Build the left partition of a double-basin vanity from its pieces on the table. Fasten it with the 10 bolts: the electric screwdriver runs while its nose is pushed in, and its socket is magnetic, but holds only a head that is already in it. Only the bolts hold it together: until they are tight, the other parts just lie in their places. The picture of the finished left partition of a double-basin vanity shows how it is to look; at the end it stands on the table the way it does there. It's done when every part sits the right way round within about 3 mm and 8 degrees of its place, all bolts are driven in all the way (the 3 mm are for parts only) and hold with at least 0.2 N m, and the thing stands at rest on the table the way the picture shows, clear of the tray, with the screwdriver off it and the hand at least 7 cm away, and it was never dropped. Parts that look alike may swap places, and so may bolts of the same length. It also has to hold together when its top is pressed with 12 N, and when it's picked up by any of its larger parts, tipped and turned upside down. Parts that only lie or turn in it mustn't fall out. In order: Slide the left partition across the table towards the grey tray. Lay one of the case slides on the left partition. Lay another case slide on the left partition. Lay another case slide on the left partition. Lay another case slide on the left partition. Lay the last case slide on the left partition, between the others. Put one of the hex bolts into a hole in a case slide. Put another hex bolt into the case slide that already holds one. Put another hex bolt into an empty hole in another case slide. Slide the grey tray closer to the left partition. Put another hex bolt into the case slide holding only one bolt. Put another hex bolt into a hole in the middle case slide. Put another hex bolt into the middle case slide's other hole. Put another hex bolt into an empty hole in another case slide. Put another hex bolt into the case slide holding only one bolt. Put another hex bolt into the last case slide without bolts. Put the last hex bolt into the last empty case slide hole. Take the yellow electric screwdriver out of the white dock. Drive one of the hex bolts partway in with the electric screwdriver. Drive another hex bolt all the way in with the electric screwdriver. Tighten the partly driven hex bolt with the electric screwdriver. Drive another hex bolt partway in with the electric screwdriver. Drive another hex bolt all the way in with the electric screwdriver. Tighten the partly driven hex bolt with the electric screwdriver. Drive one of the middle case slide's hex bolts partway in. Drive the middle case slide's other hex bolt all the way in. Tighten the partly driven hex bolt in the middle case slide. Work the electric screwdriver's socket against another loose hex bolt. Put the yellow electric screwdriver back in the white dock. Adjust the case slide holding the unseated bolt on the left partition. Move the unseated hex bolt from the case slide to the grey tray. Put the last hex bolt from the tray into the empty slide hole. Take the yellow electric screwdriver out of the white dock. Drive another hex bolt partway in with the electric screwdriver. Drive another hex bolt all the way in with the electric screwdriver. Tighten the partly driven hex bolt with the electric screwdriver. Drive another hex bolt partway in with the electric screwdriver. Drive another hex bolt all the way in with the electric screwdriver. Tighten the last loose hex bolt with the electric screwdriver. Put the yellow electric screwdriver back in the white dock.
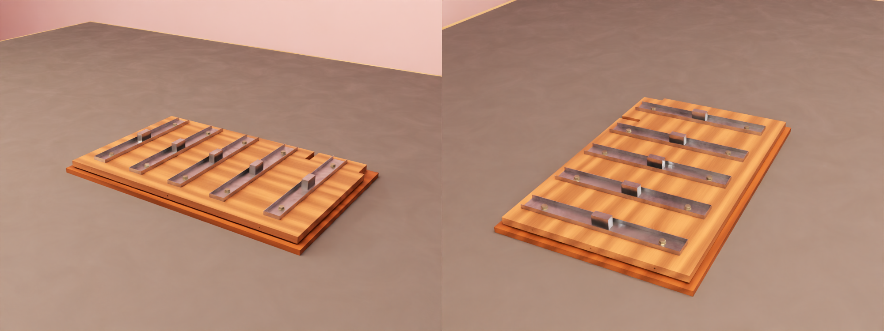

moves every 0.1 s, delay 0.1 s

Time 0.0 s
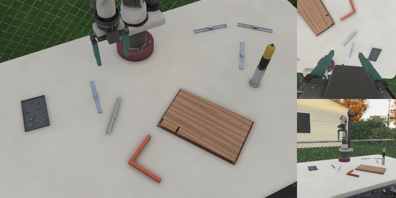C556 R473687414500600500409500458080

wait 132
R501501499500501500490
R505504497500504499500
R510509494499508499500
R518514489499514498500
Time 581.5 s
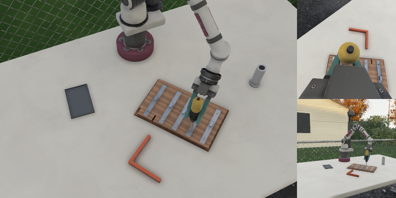C556 R538735387469578445412499547033

hold
hold
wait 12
R500502500
R500499500500498499500
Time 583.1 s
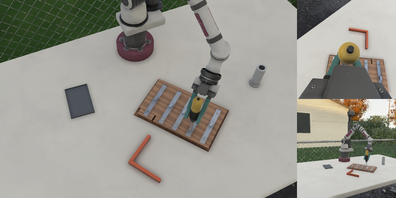C556 R538735387469577445413499549033

R500497499501497499500
R500497499501497499500
R500497500
hold
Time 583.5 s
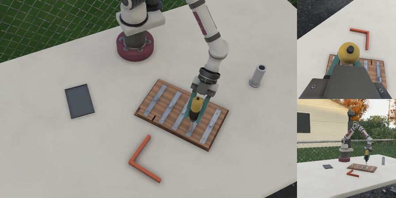C556 R538734387472578444411500545033

R501496500
hold
R500497500
R500496500
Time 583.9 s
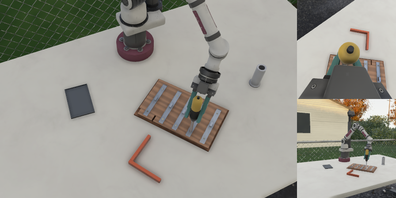C556 R538733387472578444411500545033

R500494500
R500492500
R500491501
R503493505
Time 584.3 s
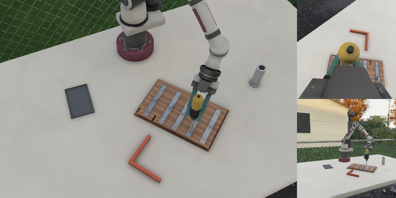C556 R538730387472578444411500545033

R507495511
R511495519500501500500
R516495527
R519497534501502500500
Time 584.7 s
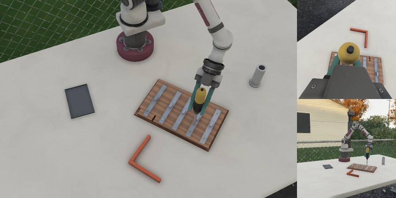C556 R543728395471578444411500546033

R521499537501503500500
R519502536
R516504532500502500500
R512504524
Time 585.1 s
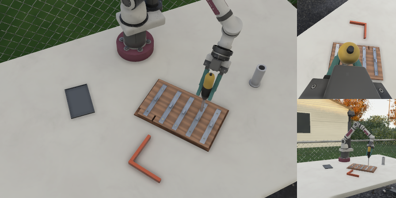C556 R550729408470578445412500548033

R508504516
R504502508
hold
hold
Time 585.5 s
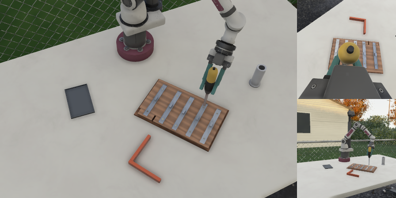C556 R553730414469578445413500549033

hold
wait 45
R500502501
R501505502
R501505502
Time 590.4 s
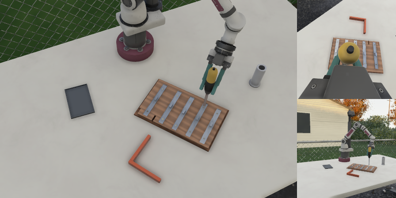C556 R553731414469578445413500549033

R501504501
R500504500
R500504500
R500503500
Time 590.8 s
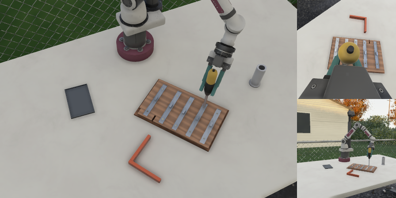C556 R553733414469578445413500549033

R501502500
R501503500
hold
R500502500
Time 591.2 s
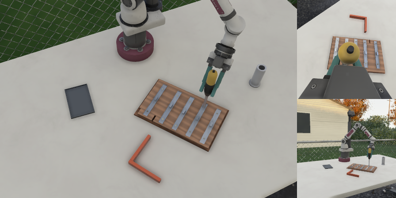C556 R553734414469578445413500549033

hold
hold
hold
R500503500
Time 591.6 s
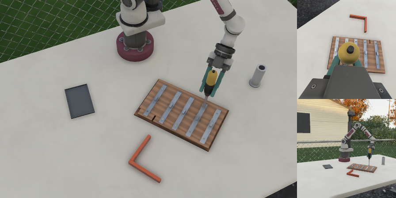C556 R553734414469578445413500549033

R500504500
hold
R500503500
hold
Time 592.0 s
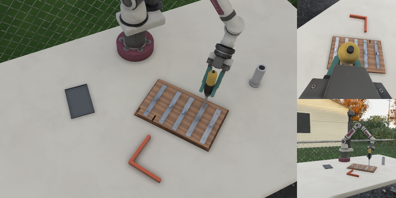C556 R553735414469578445413500549033

R500503500
R500503500
R500503500
R500503500
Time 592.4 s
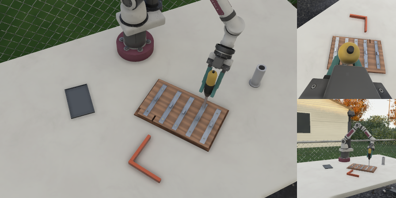C556 R553735414469578445413500549033

R500503500
hold
hold
hold
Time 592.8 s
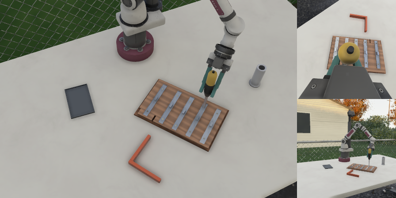C556 R553735415469578445413500549033

hold
hold
hold
hold
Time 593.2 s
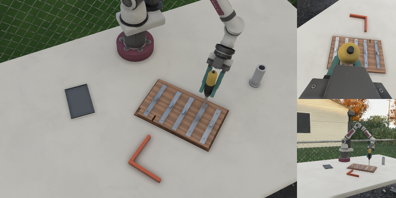C556 R553735415469578445413500549033

hold
hold
hold
hold
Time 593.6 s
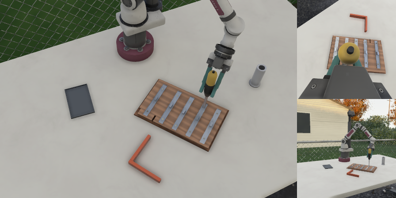C556 R553735415470578445412499548033

hold
hold
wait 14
R500499499500498500500
R500497499500497500500
